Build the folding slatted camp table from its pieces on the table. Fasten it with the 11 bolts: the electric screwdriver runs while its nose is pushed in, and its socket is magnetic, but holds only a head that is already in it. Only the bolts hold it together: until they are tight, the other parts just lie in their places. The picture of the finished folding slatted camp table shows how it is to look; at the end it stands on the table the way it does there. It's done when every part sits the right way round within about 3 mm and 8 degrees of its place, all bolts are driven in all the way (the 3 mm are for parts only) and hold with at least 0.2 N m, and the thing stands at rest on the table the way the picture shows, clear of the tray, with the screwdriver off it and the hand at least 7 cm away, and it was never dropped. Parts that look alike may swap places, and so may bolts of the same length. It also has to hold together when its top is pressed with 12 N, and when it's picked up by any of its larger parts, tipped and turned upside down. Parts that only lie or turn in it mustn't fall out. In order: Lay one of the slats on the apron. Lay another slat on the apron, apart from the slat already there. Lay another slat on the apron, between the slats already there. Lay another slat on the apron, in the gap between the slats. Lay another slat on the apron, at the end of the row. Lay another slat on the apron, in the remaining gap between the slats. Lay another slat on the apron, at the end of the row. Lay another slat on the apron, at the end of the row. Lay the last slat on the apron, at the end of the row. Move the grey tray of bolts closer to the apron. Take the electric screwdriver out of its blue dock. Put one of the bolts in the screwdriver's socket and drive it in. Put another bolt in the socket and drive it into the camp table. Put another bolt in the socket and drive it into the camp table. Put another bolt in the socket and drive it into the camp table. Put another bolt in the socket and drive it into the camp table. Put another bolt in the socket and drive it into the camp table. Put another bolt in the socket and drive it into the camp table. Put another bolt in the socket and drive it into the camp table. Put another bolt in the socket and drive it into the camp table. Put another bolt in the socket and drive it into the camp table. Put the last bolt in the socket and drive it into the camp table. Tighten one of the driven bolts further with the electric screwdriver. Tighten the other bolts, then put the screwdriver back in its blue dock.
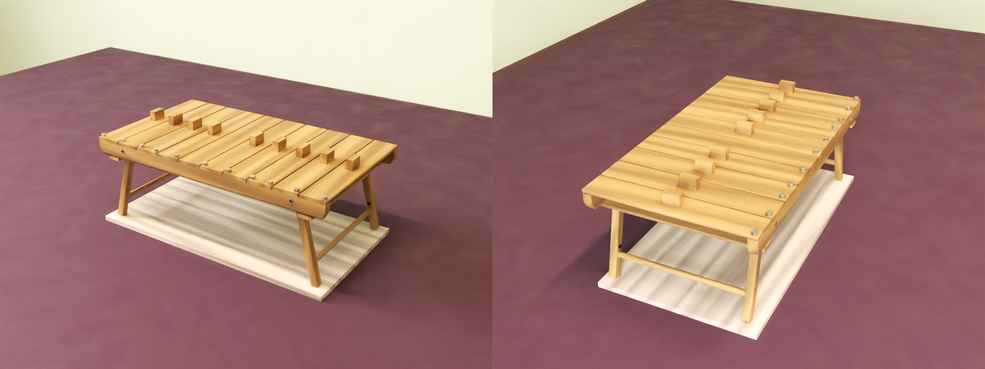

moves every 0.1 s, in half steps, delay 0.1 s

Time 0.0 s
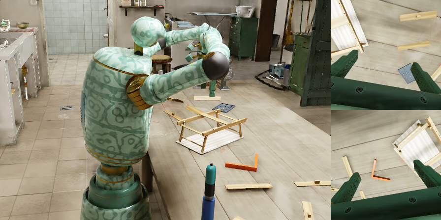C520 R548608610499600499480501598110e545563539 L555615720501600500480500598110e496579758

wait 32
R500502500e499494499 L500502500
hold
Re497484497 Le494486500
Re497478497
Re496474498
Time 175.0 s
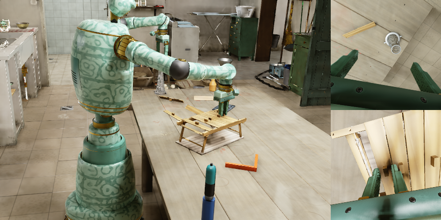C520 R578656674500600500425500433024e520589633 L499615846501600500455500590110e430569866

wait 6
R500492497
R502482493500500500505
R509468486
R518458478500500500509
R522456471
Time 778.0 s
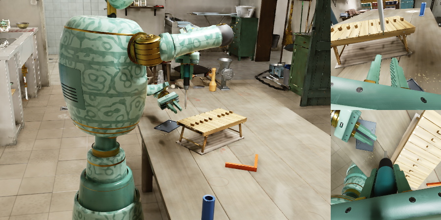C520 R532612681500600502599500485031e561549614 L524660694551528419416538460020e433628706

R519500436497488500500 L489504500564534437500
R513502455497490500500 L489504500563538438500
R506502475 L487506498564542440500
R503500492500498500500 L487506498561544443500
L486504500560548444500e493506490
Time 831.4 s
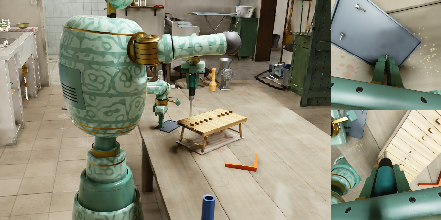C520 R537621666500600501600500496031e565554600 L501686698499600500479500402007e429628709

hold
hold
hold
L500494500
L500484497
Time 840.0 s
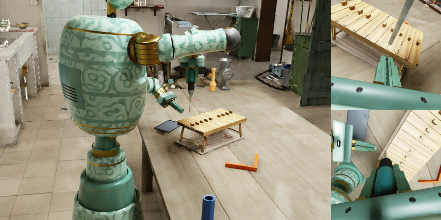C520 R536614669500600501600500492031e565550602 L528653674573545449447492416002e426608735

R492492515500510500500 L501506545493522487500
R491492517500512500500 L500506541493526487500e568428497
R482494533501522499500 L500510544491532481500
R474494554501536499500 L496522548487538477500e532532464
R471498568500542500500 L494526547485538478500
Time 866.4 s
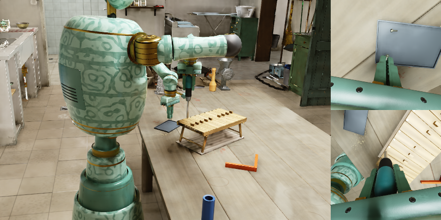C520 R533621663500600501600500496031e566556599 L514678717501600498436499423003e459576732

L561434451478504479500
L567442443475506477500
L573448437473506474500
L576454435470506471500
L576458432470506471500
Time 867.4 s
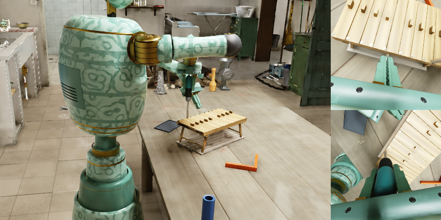C520 R533621663500600501600500497031e566556599 L553652685543577452427498431002e461584727

L545510463485500481500
L526514478490500490500
L513514491495500494500
L503514494
L499510499
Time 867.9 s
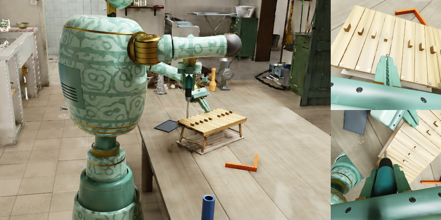C520 R533621663500600501600500496031e566556599 L562655678551565444426499432002e465594716

L499506499
L500504500
hold
hold
hold
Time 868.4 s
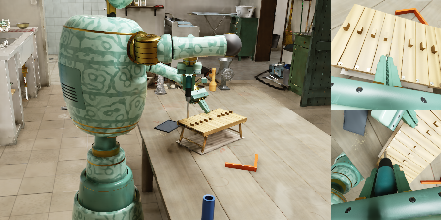C520 R533621663501600501600500496031e566556599 L561655678551565444426500432002e465595715

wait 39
R499504499
R499500499
R501494499
R501488499
R499480499
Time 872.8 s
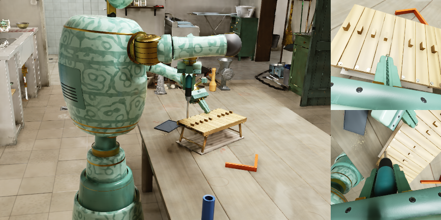C520 R533620663500600501600500496031e566555599 L561655678551565444426500432002e465595715

R499470499
R500474500
R500482500 L497500500
R499490501 L493492504
L483486508499502499500
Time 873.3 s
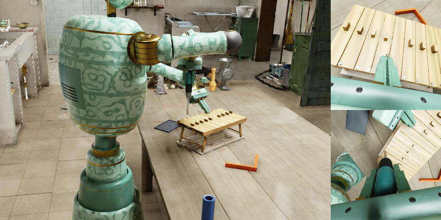C520 R533615663500600501600500496031e566553598 L561655678551565444427500432002e464595716

R497494506500502500500 L461484514495504494500
R497492514500506500500 L443486521486506491500
R492486532500516500500 L423494531478510485500
R486484552500528500500 L411502537470514479500
R476488574500542500500 L410510538465514475500
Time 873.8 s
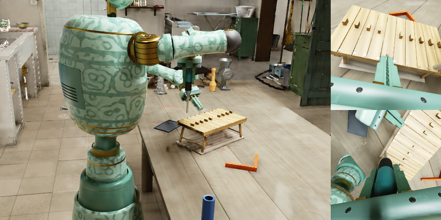C520 R532613666500600501600500490031e565552602 L550652683553557437424499435002e452599727

R473494588501550499500 L418516536464514473500
R476504586501550499500 L430526530465512475500
R482512572501542499500 L447530519471510481500
R490514551503530500500 L464528512482508487500
R495510530503518500500 L480520508490504493500
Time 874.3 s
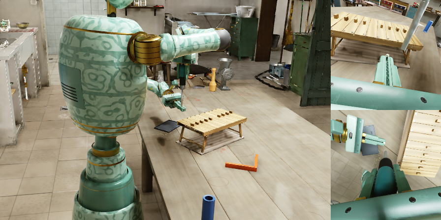C520 R526614687501600500587500451031e558554622 L530658691554524419417499445002e435613726

L490512501494502497500
R499500501500502500500
hold
L500500500
hold
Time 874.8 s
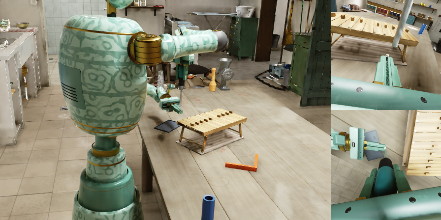C520 R525615691500600501583500444031e556556625 L527660692553518417416499446002e436615723

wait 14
R500498500
R501500501
R501504504
R503510506
R503512506
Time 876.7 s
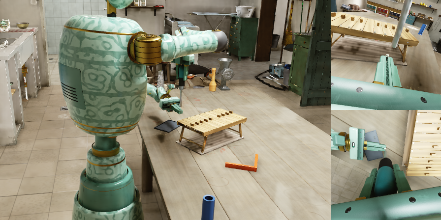C520 R526616691500600501583500444031e556556626 L527660692553518417416499446002e437615723

R501512504
R500510503 L499498499
R500506500
R501504499501496499500
R501504499501482499500
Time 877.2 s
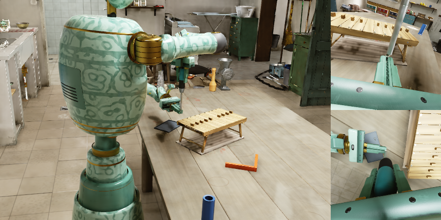C520 R526619693500600501583500444031e556559627 L527660692553518417416499446002e437615723

R500502500500462500500
R500502503500440500500
R497502503500424500500
R494502500500416500500
R496502496500416500500
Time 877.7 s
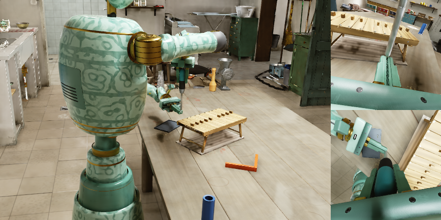C520 R526620693500600501599500483031e555557627 L527661692553519417416499446002e437615723

R499502493500418500500
R502502493500418500500
R504502496497416500500e500494500
R504502499497432500500
R501502501499476499500
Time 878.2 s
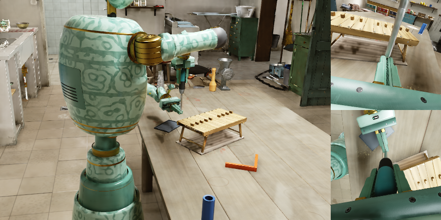C520 R526621692498600502578500563031e556553626 L527661692553519417416499446002e436615724

R499502501499524499500 L499494501499500499505
R497502500499558499500
R496504498499578499500
R497504497500584500500
R499502496500586500500
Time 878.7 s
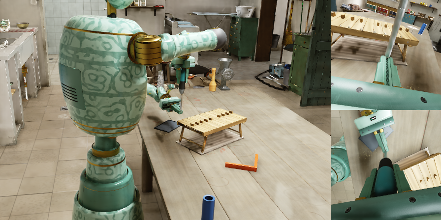C520 R526621693499600502593500538031e556555627 L527661692553519417416500446002e436615724

R499502496499588501500
R500504497499582501500
R500504497497568500500
R499504499497542500500
R500504497497500500500
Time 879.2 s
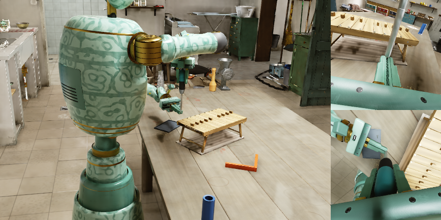C520 R526621693500600502593501464031e556558626 L527661692552519417416500446002e436615724

R499502496499470499500
R499502496499476499500
R500502497497492500500
hold
hold
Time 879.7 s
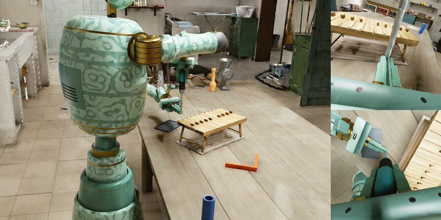C520 R526621693500600502597500476031e556557626 L527661692553519417416499446002e436615724

hold
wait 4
R499502496499510499500
R499498499497532500500
R499496499497542500500
R499498499497528500500
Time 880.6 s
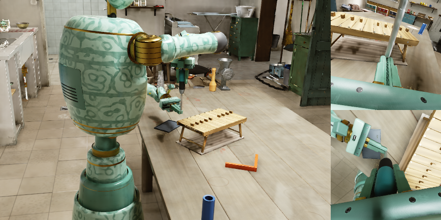C520 R526621693500600502594500467031e556558626 L527660692553518417416500446002e436615724

R499502499500496500500
R497504497499456501500
R499502496497428500500
R499502496499418499500
R502502496499416499500
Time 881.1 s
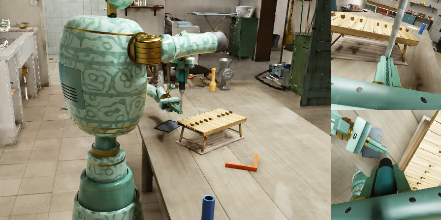C520 R526621693500600502599500484031e556557626 L527661692553518417416500446002e436615724

R503502500497418500500
R503500503497416500500
R500502503499416499500
R496502501500436500500
R496502498500480500500
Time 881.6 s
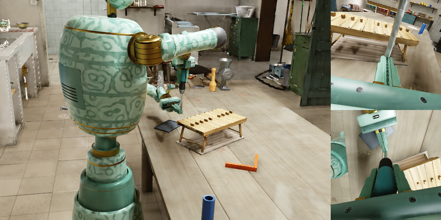C520 R526621693498600501581501559031e555553627 L527661692553519417416500446002e436615724

R497502497500528500500
R502502496500562500500e506520495
R502502496500580500500
R501500499500584500500
R500500500500586500500
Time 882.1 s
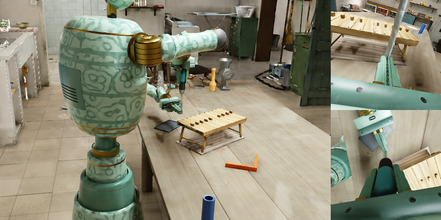C520 R526621693499600502593500536031e556555626 L527661692553518417416499446002e436615724

R499500501499588499500
R500502500499580499500
R500502500500566500500
R500500497500538500500
R499500499500494500500
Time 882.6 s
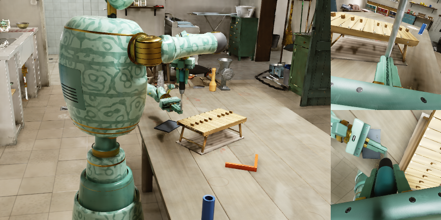C520 R526621693500600502594501466031e556558626 L527660692553518417416500446002e436615724

R500500500499470499500
R500500500499476499500
hold
hold
hold
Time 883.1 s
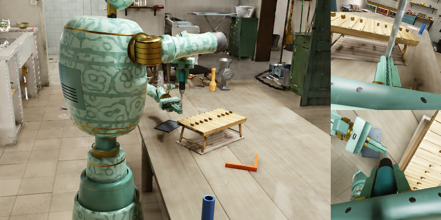C520 R526621693500600502597500476031e556558627 L527660692553518417416499446002e436615724

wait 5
R499500499
R499498499 L500498500500500500514
L500498500500500500513
R497498500
hold
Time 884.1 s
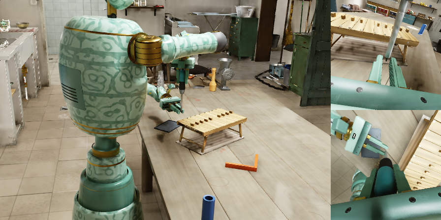C520 R526621693500600501597500476031e556558627 L527660692553518417416499446015e436615724

hold
R500492500
R499486501
R499478501
R497474500
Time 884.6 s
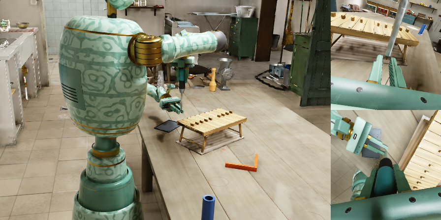C520 R526620693500600501597500476031e556557627 L527660692553518417416499446015e436615724

R499482499
hold
L499500499
hold
R499496499
hold
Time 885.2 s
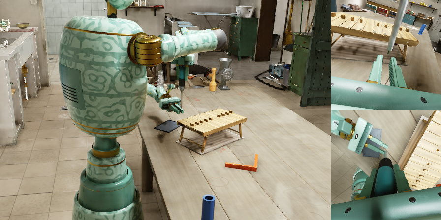C520 R526617693500600501597500476031e556555627 L527660692553518417416499446015e436615724

hold
hold
hold
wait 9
R497494494 L497498503
R496488484500498500500 L494498505500498506504
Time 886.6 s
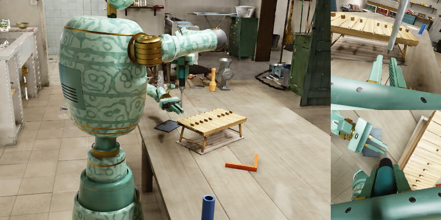C520 R526617693500600501597500476031e556555627 L527660692553518417416499446015e436615724

R495482466500496500500 L491498511498496518500
R492478445500492500500 L491498514495492535500
R490480427500490500500 L494500514492486556500
R489482418499488501500 L497506511491480572500
R489486409499486501500 L497508511489472579500
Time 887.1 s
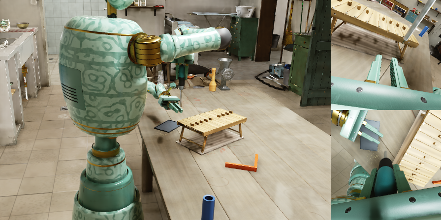C520 R525613682501600502598500481031e560552618 L525661695552529419422476442019e433612729

R489492401499486501500 L495510510489466582504
R488498402497486500500 L495508510489460582500
R487502416497488500500 L497508511492456579500e522440526
R489504436499490501500e509508451 L497508511493452578500
R492504456499494501500 L497508511495448576500e536438518
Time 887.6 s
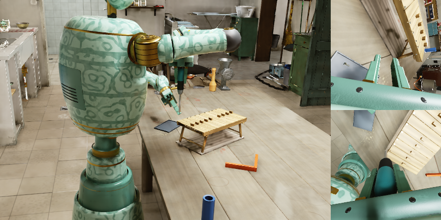C520 R522612658500600502600500493031e565551599 L525664698545556431481430431023e434600737

R497504476 L497512511496444572500
L501504513498440568504
L495512510501436565500
L498506513502432561500
L497508514505428558500
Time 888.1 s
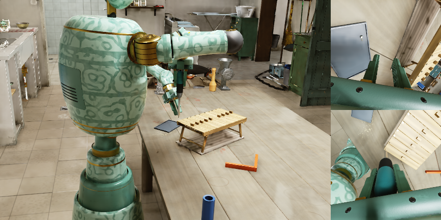C520 R521613652500600501600500496031e566552595 L524667701533579448560441447027e444584740

L494508514508426553500
L494506514511422550500
L495506513513422546505e546466468
R499498499 L497506514516420540500e535486470
L495506513519416537500e532496470
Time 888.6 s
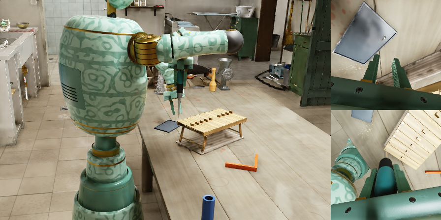C520 R522613652500600501600500496031e566552595 L522669705518594472598482503031e458570734

L495504513520420530500e526506473
L497504511520428525500
L495502510516442518500
L497504506512462510500e515506484
L498502504508480506503
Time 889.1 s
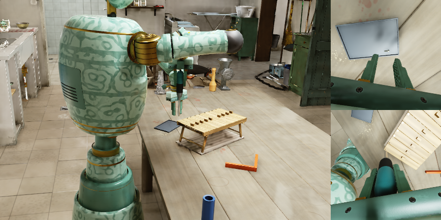C520 R522613652500600501600500496031e566551595 L521670709503600496577500564032e465570727

L499502501503492503500
hold
hold
L499498499500500500495
hold
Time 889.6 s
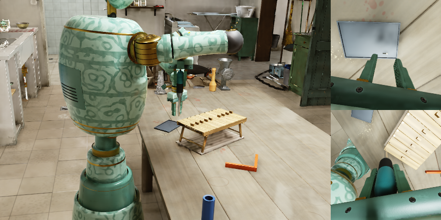C520 R521613652500600501600500496031e566552595 L521671709501600499570500571035e466571726

hold
hold
hold
hold
hold
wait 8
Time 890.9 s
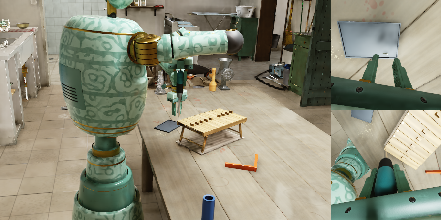C520 R521613652500600501600500496031e566552595 L521671709501600499570500571030e466571726

hold
hold
hold
hold
hold
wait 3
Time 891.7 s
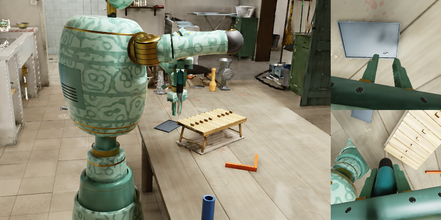C520 R521613652500600501600500496031e566552595 L521671709501600499570500571030e466571726

hold
hold
hold
hold
hold
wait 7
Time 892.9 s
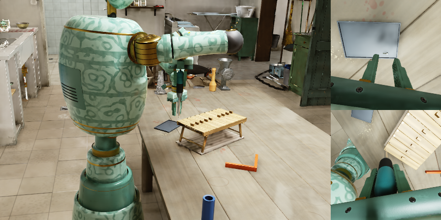C520 R521613652500600501600500496031e566552595 L521671709501600499570500571030e466571726

L499500499500500500496
L500510497500496500500
L503524494500490500495
L504538493500486500495
L504546493500484500495e501548483
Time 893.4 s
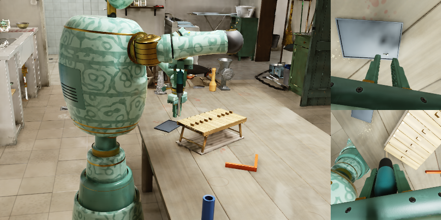C520 R521613652500600501600500496031e566552595 L521674708501600499567500574021e466573725

L503546494
L500540497501496499500
L499526499
L500514500
hold
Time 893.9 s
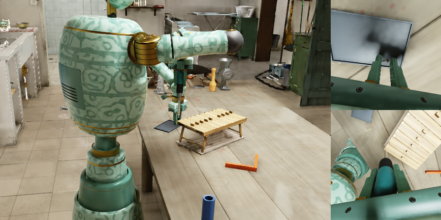C520 R521613652500600501600500496031e566552595 L522684707501600499562500579018e467584720

L500502500500500500495
L500500500
L500498500500500500496
hold
hold
L499494499
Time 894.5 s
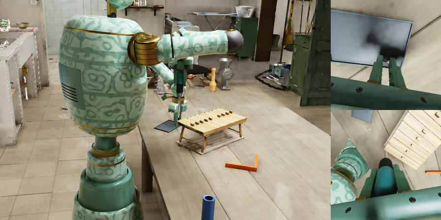C520 R522613652500600501600500496031e566552595 L522685707501600499562500579014e467584720

L497488500
L493486504
L487488507
L487500509
L488510508
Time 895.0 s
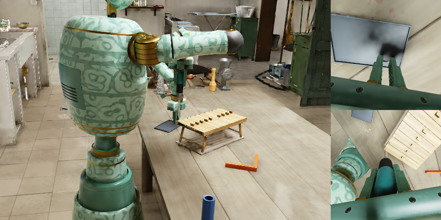C520 R521613652500600501600500496031e566552595 L520683708501600499562500579014e466582722

L494512505
L497510503500500500515
L499506499500500500506
hold
L500498500
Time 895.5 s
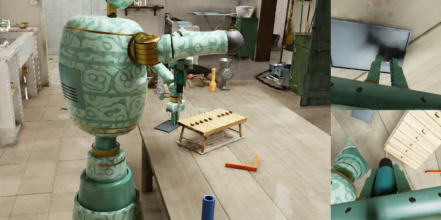C520 R521613652500600501600500496031e566552595 L519685709501600499562500579020e465584723

L500496500
L500484503500502500500
L500468503500508500504
L500452506500526500500
L500442508500548500504
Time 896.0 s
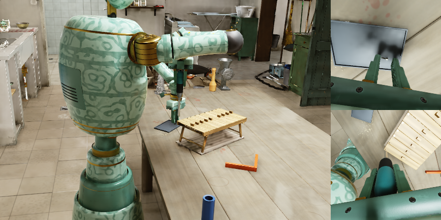C520 R522613652500600501600501496031e566552595 L520681710501600499566500575024e465581724

L498450510500566500500
L498464510500572500500
L498478507500560500500
L498490504499540501500
L500496503500520500500
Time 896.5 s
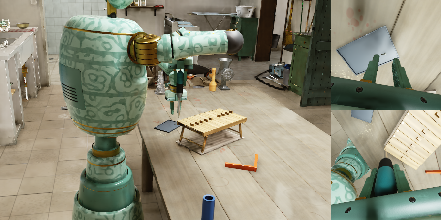C520 R521613652500600501600500496031e566552595 L519671712500600499596500530028e464572728

L499498501500506500505
hold
hold
hold
hold
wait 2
